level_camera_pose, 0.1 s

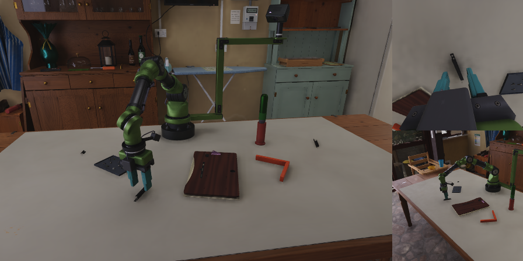R -179 467 733, 5 99 10, -89 0 46, 44. Camera 507, 0 36 93, 100 0 0
R455617433505599510411500546044

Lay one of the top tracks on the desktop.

R455617433502600503407500537044
